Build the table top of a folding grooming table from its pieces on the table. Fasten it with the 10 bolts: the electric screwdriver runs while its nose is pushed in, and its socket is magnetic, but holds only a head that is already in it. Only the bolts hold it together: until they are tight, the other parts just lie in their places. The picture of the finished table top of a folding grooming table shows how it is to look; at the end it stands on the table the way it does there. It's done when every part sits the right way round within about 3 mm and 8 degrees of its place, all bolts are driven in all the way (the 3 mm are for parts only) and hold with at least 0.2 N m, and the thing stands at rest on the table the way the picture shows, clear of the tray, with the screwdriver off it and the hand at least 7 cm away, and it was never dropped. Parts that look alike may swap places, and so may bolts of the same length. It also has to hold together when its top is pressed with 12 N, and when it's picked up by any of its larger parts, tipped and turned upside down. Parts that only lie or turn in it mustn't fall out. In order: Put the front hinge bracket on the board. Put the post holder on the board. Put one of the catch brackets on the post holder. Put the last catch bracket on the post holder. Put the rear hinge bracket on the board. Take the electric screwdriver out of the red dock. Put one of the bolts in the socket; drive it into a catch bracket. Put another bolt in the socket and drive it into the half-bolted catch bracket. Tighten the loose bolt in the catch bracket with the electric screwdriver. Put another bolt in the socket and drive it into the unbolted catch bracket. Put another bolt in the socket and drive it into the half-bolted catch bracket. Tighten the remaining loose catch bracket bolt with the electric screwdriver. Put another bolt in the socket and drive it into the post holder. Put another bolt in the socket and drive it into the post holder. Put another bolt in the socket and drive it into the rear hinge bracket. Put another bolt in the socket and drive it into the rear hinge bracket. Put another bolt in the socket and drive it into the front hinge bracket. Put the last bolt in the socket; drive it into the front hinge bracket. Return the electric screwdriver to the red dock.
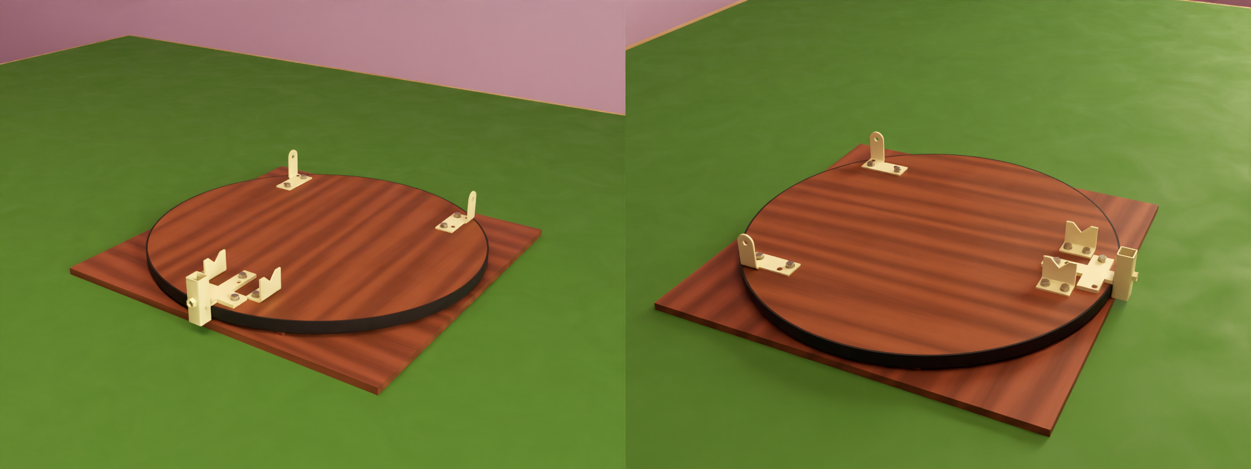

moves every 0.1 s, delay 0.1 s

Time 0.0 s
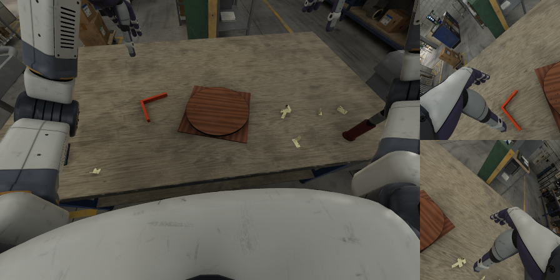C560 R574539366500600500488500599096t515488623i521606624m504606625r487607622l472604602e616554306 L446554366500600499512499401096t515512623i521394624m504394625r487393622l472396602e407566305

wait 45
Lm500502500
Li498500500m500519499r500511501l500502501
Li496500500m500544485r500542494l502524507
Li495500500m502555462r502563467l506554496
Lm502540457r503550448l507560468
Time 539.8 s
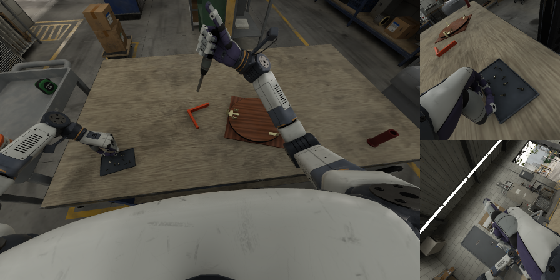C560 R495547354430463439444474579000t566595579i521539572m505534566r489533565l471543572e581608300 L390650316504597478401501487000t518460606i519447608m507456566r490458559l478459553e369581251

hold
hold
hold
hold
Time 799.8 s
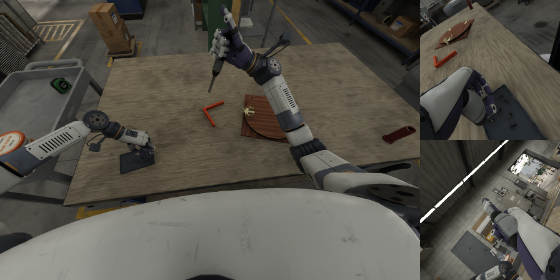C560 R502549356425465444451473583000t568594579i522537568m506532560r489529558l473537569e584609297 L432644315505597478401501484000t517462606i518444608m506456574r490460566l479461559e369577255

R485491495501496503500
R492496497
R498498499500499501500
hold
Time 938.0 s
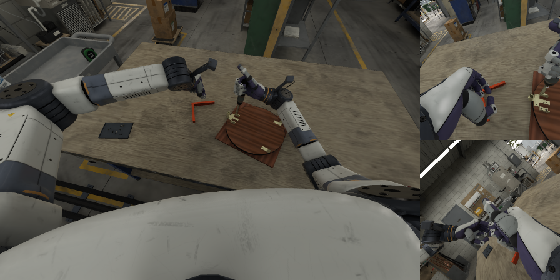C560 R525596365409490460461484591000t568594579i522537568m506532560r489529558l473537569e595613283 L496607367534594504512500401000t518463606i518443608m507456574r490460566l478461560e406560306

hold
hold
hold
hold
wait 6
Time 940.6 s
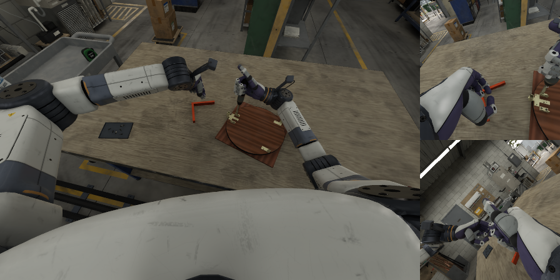C560 R525596365409490460461484591000t568594579i522537568m506532560r489529558l473537569e595613283 L496607367534594504512500401000t518463606i518443608m507456574r490460566l478461560e406560306

hold
hold
hold
hold
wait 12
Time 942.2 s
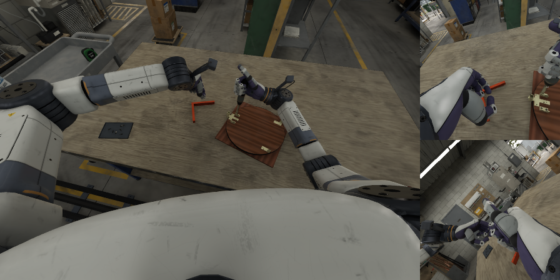C560 R525596365409490460461484591000t568594579i522537568m506532560r489529558l473537569e595613283 L496607367534594504512500401000t518463606i518443608m507456574r490460566l478461560e406560306

hold
hold
hold
hold
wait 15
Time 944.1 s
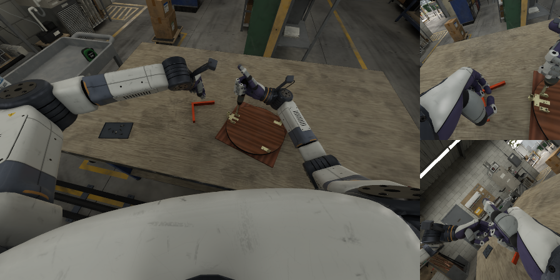C560 R525596365409490460461484591000t568594579i522537568m506532560r489529558l473537569e595613283 L496607367534594504512500401000t518463606i518443608m507456574r490460566l478461560e406560306

hold
hold
hold
hold
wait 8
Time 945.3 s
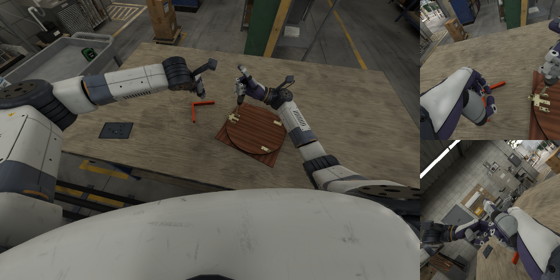C560 R525596365409490460461484591000t568594579i522537568m506532560r489529558l473537569e595613283 L496607367534594504512500401000t518463606i518443608m507456574r490460566l478461560e406560306

hold
hold
hold
hold
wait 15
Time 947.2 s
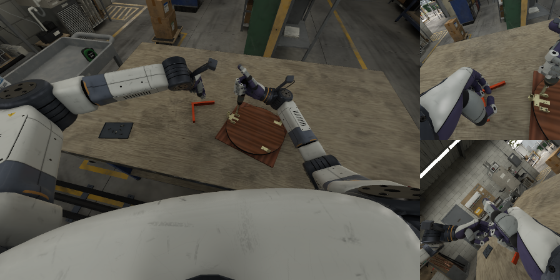C560 R525596365409490460461484591000t568594579i522537568m506532560r489529558l473537569e595613283 L496607367534594504512500401000t518463606i518443608m507456574r490460566l478461560e406560306

hold
hold
hold
hold
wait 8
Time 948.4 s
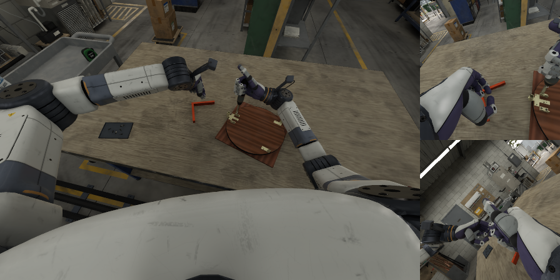C560 R525596365409490460461484591000t568594579i522537568m506532560r489529558l473537569e595613283 L496607367534594504512500401000t518463606i518443608m507456574r490460566l478461560e406560306

hold
hold
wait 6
R500499500
R500498500
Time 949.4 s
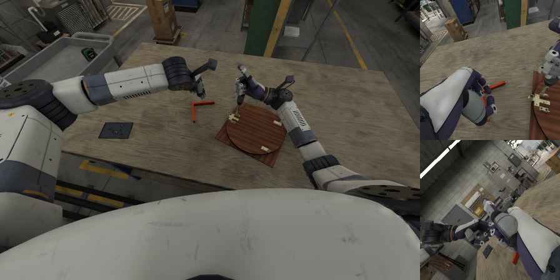C560 R525596365409490460461484591000t568594579i522537568m506532560r489529558l473537569e595613283 L496607367534594504512500401000t518463606i518443608m507456574r490460566l478461560e406560306

R500497500
R500495500
R500486499
R500474498e511491503
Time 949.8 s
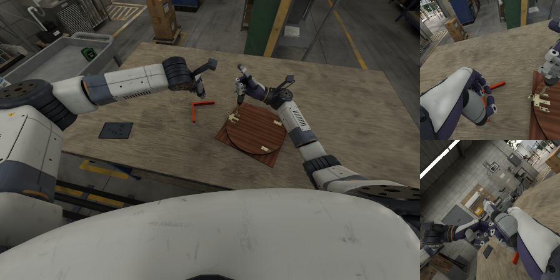C560 R525596365409490460462484591000t568594580i522537568m505532560r489529558l473537569e595613283 L496607367534594504512500401000t518463606i518443608m507456574r490460566l478461560e406560306

R500465499
R500459501
R499458501
R499463500
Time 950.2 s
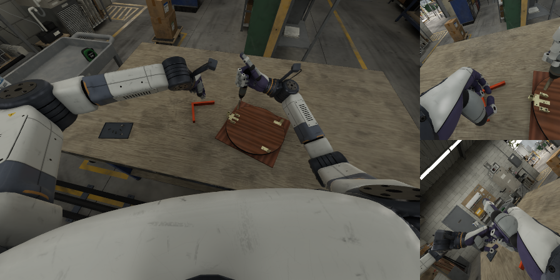C560 R525583365409490460462484591000t568594580i522537568m506532560r489529557l473537569e599609285 L496607367534594504512500401000t518463606i518443608m507456574r490460566l478461560e406560306

R500470499
R501477500
R501486500
hold
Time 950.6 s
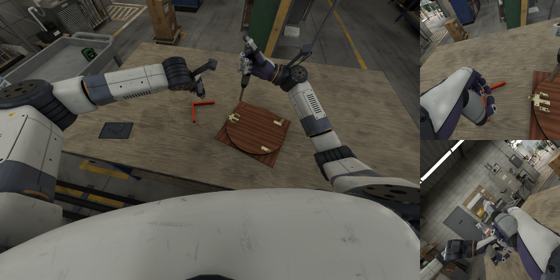C560 R525570365409490460462484591000t568594580i522537568m506532560r489529557l473537569e602605288 L496607367534594504512500401000t518463606i518443608m507456574r490460566l478461560e406560306

hold
hold
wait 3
L499500500
L494502500499500500500
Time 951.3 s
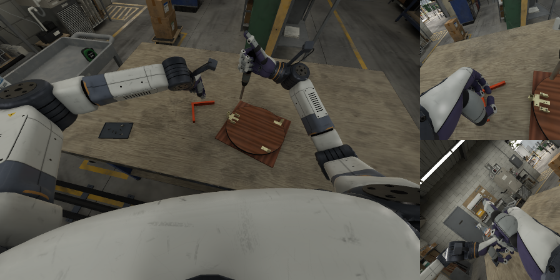C560 R525569365409490460462484591000t568594580i522537568m506532560r489529557l473537569e602605288 L496607367534594504512500401000t518463606i518443608m507456574r490460566l478461560e406560306

L486505500498501500500
L475508500497502500500e483507489
L464510500496502500500
L453513500495502499500e470513477
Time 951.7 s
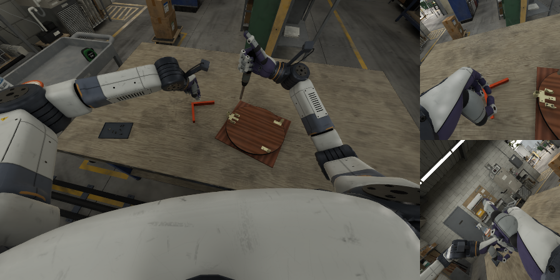C560 R525569365409490460462484591000t568594580i522537568m506532560r489529557l473537569e602605288 L489609367534594500511496401000t518463606i518443608m507456574r490460566l478461560e402561304

Re503496500 L445515498495503499500
L436517495496504499500e462514463
L429515492497504499500
L425515488499503499500e461511452
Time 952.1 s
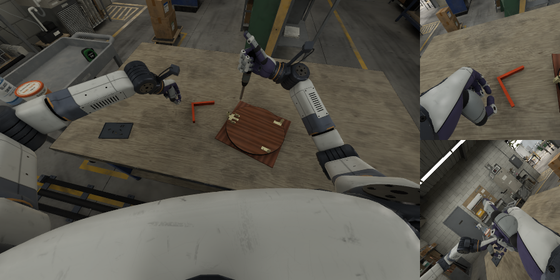C560 R525569365409490460462484591000t568594580i522537568m506532560r489529557l473537569e603605288 L466616366535593493506490401000t518463606i518443608m507456574r490460566l478461560e388566292

L420511486501503499500
L419509481502503500500e466502445
L419505480504502502500
L423502477505502504500
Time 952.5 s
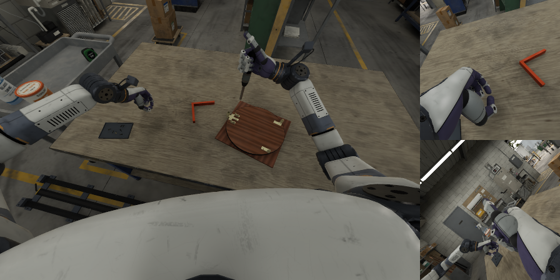C560 R525570365409490460462484591000t568594580i522537568m506532560r489529557l473537569e603605288 L433620360535593492502491400000t518463606i518443608m507456574r490460566l478461560e373568272

L427498476505501505500e479490450
L434495476505501505500
L442494478505501506500
L452492482505501506500
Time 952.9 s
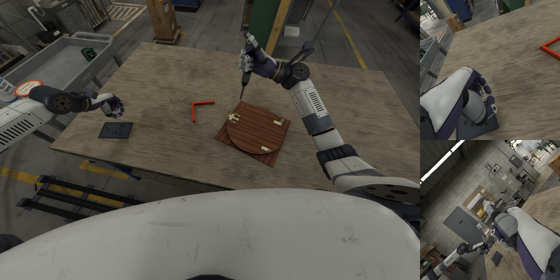C560 R525569365409490460462484591000t568594580i522537568m506532560r489529557l473537569e603604288 L404619351529596499500499400000t518463606i518443608m507456574r490460566l478461560e363563251

L464493485504500505500
L475495489502500504500
L487497494501500502500
hold
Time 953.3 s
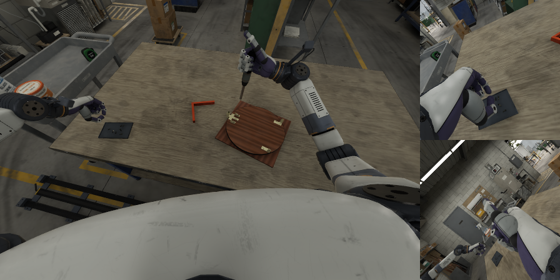C560 R525569365409490460462484591000t568594580i522537568m506532560r489529557l473537569e603604288 L390616346523597504500504400000t518463606i518443608m507456574r490460566l478461560e361558240

L499500500
hold
hold
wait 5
L499504500
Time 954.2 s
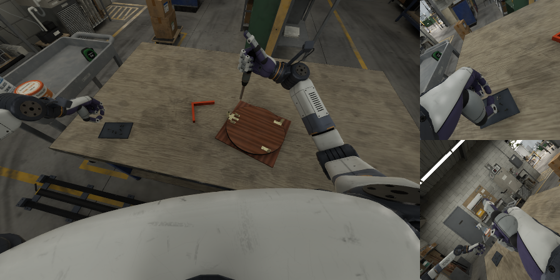C560 R525569365409490460462484591000t568594580i522537568m506532560r489529557l473537569e603604288 L389616346523597504500504400000t518463606i518443608m507456574r490460566l478461560e361558240

L497515500
L494529499
L493539499
L492543500
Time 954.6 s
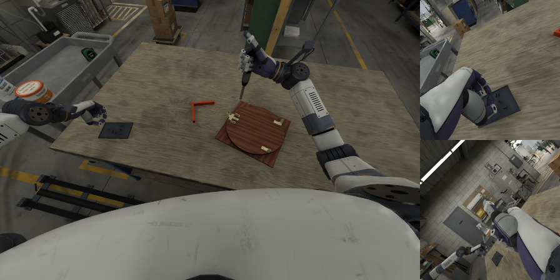C560 R525569365409490460462484591000t568594580i522537568m506532560r489529557l473537569e603604288 L388624346523597504500504400000t518463606i518443608m507456574r490460566l478461560e361559240

L495540500
L497534499
L500527499
L500520499
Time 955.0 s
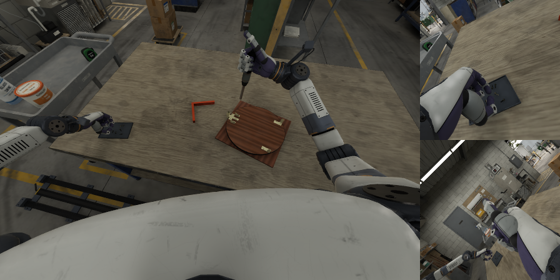C560 R525569365409490460462484591000t568594580i522537568m506532560r489529557l473537569e603604288 L386640346523597504500504400000t518463606i518443608m507456574r490460566l478461560e362565243

L500510499
hold
L499500500
hold
L500500500
hold
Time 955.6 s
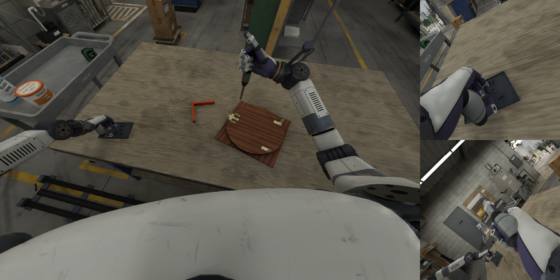C560 R525569365409490460462484591000t568594580i522537568m506532560r489529557l473537569e603604288 L386644346523597504500504400000t518463606i518443608m507456574r490460566l478461560e363567244

hold
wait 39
L502502499501498501500
L507508499502493501500
L510512498503491500500
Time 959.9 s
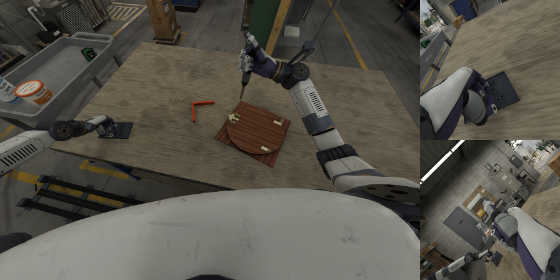C560 R525569365409490460462484591000t568594580i522537568m506532560r489529557l473537569e603604288 L387644345522597505502505400000t518463606i518443608m507456574r490460566l478461560e363567244

L508514499503494499500
L504511500
L501506500500499500500
hold
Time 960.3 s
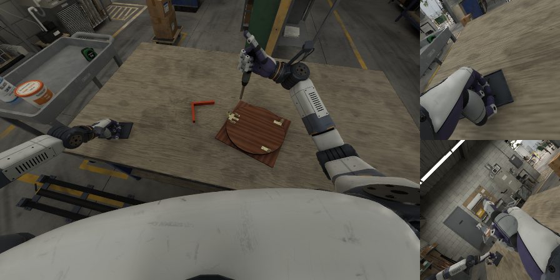C560 R525569365409490460462484591000t568594580i522537568m506532560r489529557l473537569e603604288 L389649345522597510510508401000t518463606i518443608m507456574r490460566l478461560e363569244

hold
hold
hold
hold
L500500500
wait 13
L500501500
L499503501
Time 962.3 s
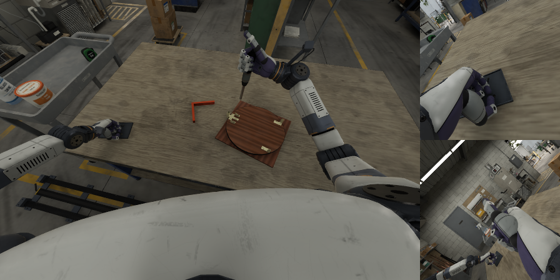C560 R525569365409490460462484591000t568594580i522537568m506532560r489529557l473537569e603604288 L389649345522597509510507401000t518463606i518443608m507456574r490460566l478461560e363569244

L499505501
L499506500
L500506499
L500500500
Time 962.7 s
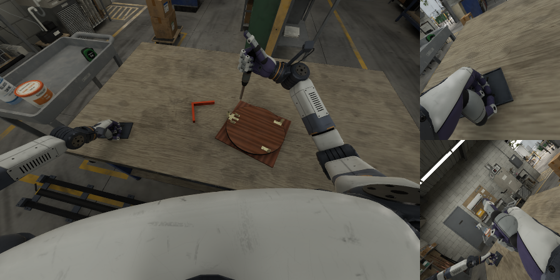C560 R525569365409490460462484591000t568594580i522537568m506532560r489529557l473537569e603604288 L389651346522597510510508401000t518463606i518443608m507456574r490460566l478461560e364570244

hold
hold
hold
hold
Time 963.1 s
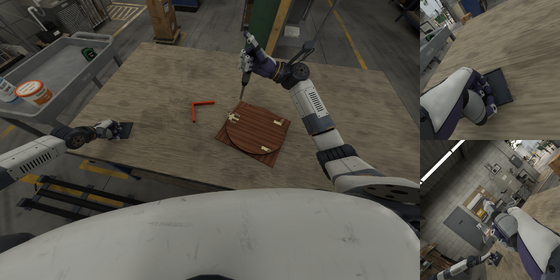C560 R525569365409490460462484591000t568594580i522537568m506532560r489529557l473537569e603604288 L389651346522597509510507401000t518463606i518443608m507456574r490460566l478461560e364570244

hold
hold
hold
hold
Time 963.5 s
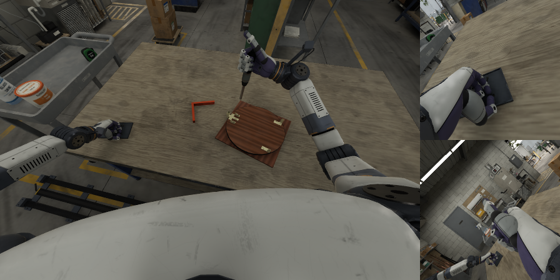C560 R525569365409490460462484591000t568594580i522537568m506532560r489529557l473537569e603604288 L389651346522597509510507401000t518463606i518443608m507456574r490460566l478461560e364570245

Lt499500501
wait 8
L500500499t500501500
L500498499
L500497500
L500497500
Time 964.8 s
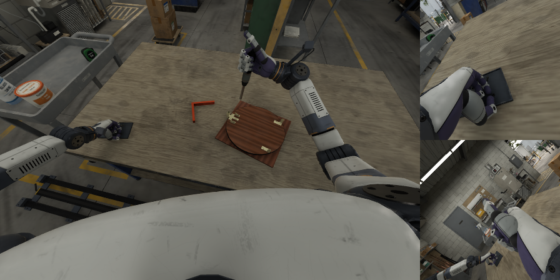C560 R525569365409490460462484591000t568594580i522537568m506532560r489529557l473537569e603604288 L389650345522597509510507401000t517463607i518443608m507456574r490460566l478461560e364570244

hold
Lt500499500
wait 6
L500501500
L500504500
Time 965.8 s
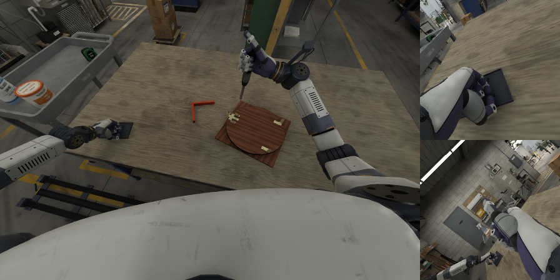C560 R525569365409490460462484591000t568594580i522537568m506532560r489529557l473537569e603604288 L389650346522597509510507401000t517462607i518443608m507456574r490460566l478461560e363570244

L500506500
L500506500
L500500499t500501500
hold
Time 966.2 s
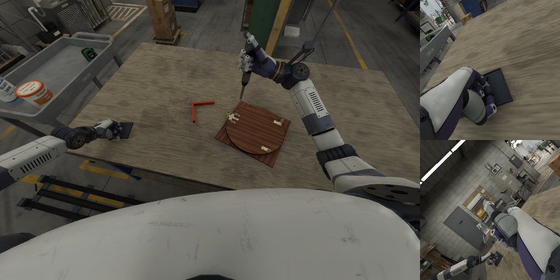C560 R525569365409490460462484591000t568594580i522537568m506532560r489529557l473537569e603604288 L389651346522597510510508401000t518462606i518443608m507456574r490460566l478461560e364571245

hold
hold
hold
hold
hold
hold
hold
Lt500501501
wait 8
L500500500
L499499500
L499497501
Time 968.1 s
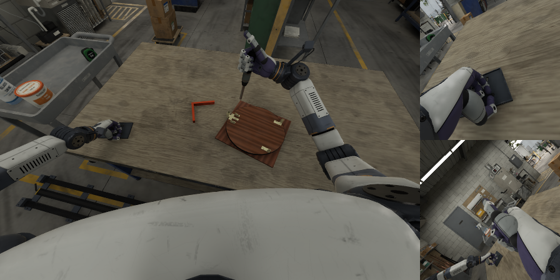C560 R525569365409490460462484591000t568594580i522537568m506532560r489529557l473537569e603604288 L389651346522597509510507401000t518463607i518443608m507456574r490460566l478461560e364570244

Lt499500500
L500499502
L500500501t500500499
hold
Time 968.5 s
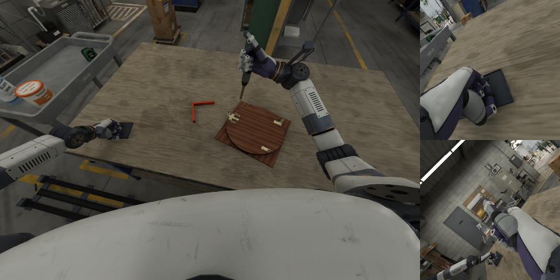C560 R525569365409490460462484591000t568594580i522537568m506532560r489529557l473537569e603604288 L389650346522597509510507401000t517463607i518443608m507456574r490460566l478461560e364570244

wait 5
L500502500
L500504500
L500506500
L500506500
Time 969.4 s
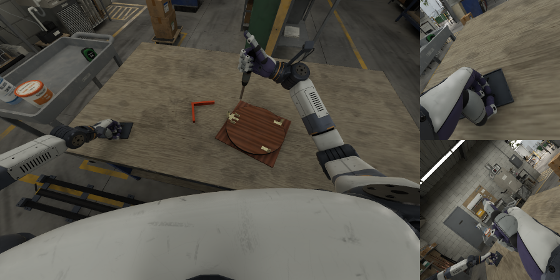C560 R525569365409490460462484591000t568594580i522537568m506532560r489529557l473537569e603604288 L389651346522597509510507401000t517463606i518443608m507456574r490460566l478461560e364571245

L500500499t500500501
hold
hold
L500500500
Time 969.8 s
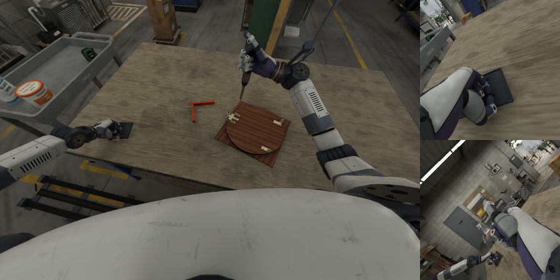C560 R525569365409490460462484591000t568594580i522537568m506532560r489529557l473537569e603604288 L389651346522597509510507401000t518462606i518443608m507456574r490460566l478461560e364571245

Lt499500501
hold
hold
hold
hold
hold
hold
Lt500501500
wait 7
L500501500
L500502500t500496500i501505499
Li501505500
L500502499t500496500i501505500
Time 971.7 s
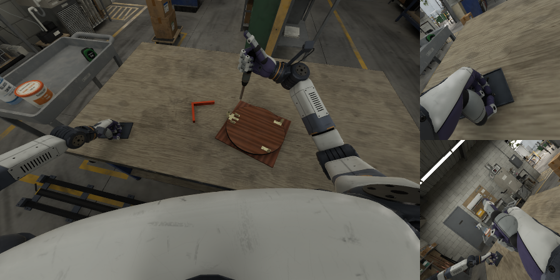C560 R525569365409490460462484591000t568594580i522537568m506532560r489529557l473537569e603604288 L389651346522597509510507401000t518462606i519444608m507456574r490460566l478461560e364571245

Lt500501500i500500499
Lt500497499i500503498m500500498r500500498l501499498
Lt500497498i500504498m500500497r500500497l501499497
Lt500497499m500500497r500500497
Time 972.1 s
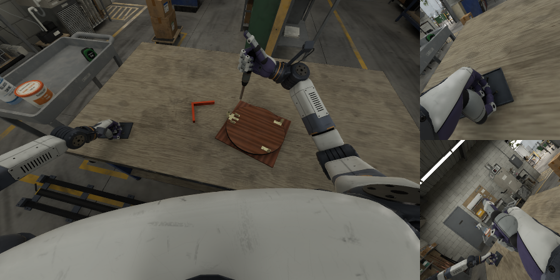C560 R525569365409490460462484591000t568594580i522537568m506532560r489529557l473537569e603604288 L389651346522597509510507401000t518459606i519447608m507456573r490459565l479461559e364571245

Lm500500497r500500497l500500498
L500500500m500500497r500500497l500500498
L500498500m500500497r500500497l500500498
L500495500m500500497l500499498
